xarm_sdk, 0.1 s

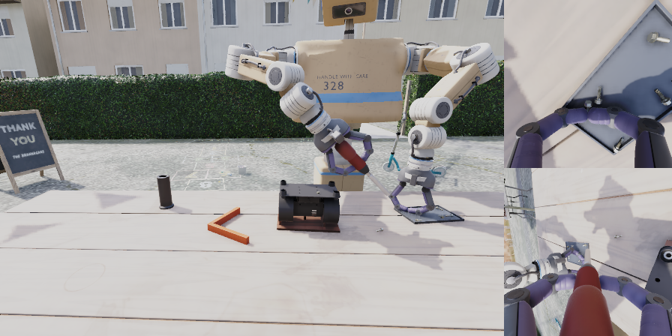R 475 -65 170, -3 71 -71, 3 -71 -71, 23, tips 0 -21 130, 0 19 130. L 395 113 -2, -4 -6 -100, 62 78 -7, 0, tips 0 8 126, 0 -7 128. Base. Camera 1154 -297 366, -96 -7 -28, -7 100 -2
right.set_servo_cartesian([474.7, -65.4, 170.3, -135.0, -0.1, 2.6])
right.set_gripper_position(155)
right.move_thumb(0.0, -20.7, 130.0)
right.move_index(0.0, 18.9, 130.1)
left.set_servo_cartesian([395.3, 113.3, -2.2, -175.9, 0.1, 141.5])
left.set_gripper_position(0)
left.move_thumb(0.0, 7.8, 126.1)
left.move_index(0.0, -7.4, 127.7)
base.move(0.0, 0.0, 0.0)

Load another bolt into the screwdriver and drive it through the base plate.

right.set_servo_cartesian([474.8, -65.5, 171.2, -135.0, -0.1, 2.6])
right.set_gripper_position(56)
right.move_thumb(0.0, -7.6, 123.6)
right.move_index(0.0, -3.1, 115.1)
left.set_servo_cartesian([394.4, 112.5, 0.2, -176.1, 0.0, 141.5])
left.move_thumb(0.0, -0.8, 122.2)
left.move_index(0.0, 8.1, 117.1)
base.move(0.0, 0.1, 0.0)
